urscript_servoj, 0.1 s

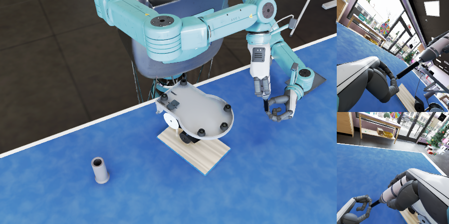R joints 110 -2 -90 92 72 -100 143, 479 81 263, 8 32 -94, 71 -68 -18, 27, tips 7 28 124, 25 68 126, 6 71 125. L joints 17 25 -11 89 107 -57 4, 479 120 108, -22 -97 -12, -98 22 3, 0, tips 18 -41 106, 19 -54 107, 7 -45 63. Torso joints 268. Base. Camera 963 -477 980, -56 28 -78, 44 90 0
servoj([1.9181, -0.0360, -1.5776, 1.6144, 1.2559, -1.7425, 2.4935]) # right
rq_move(184) # right
set_thumb([0.007, 0.028, 0.124]) # right
set_index([0.025, 0.068, 0.126]) # right
set_middle([0.006, 0.071, 0.125]) # right
servoj([0.2933, 0.4443, -0.1884, 1.5503, 1.8713, -0.9900, 0.0653]) # left
rq_move(255) # left
set_thumb([0.018, -0.041, 0.106]) # left
set_index([0.019, -0.054, 0.107]) # left
set_middle([0.007, -0.045, 0.063]) # left
set_torso([0.268])
set_base([0.000, 0.000, 0.0000])

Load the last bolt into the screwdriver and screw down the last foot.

servoj([1.9189, -0.0359, -1.5764, 1.6150, 1.2571, -1.7435, 2.4936]) # right
rq_move(224) # right
set_thumb([0.010, 0.044, 0.120]) # right
set_index([0.024, 0.061, 0.123]) # right
set_middle([0.006, 0.062, 0.122]) # right
servoj([0.2939, 0.4482, -0.1852, 1.5524, 1.8738, -0.9927, 0.0675]) # left
set_thumb([0.020, -0.055, 0.096]) # left
set_index([0.022, -0.041, 0.098]) # left
set_middle([0.007, -0.044, 0.063]) # left
